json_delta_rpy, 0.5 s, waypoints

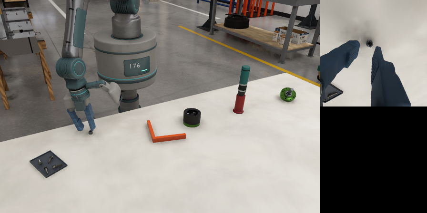R 489 -342 42, 6 14 -99, 44 89 15, 30. Base. Camera 1380 -500 635, -77 40 -50, 46 89 1

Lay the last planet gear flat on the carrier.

{"arm": {"position": {"x": 3.8, "y": -1.5, "z": -7.6}, "rotation": {"roll": 0.6, "pitch": -1.1, "yaw": -0.9}}}
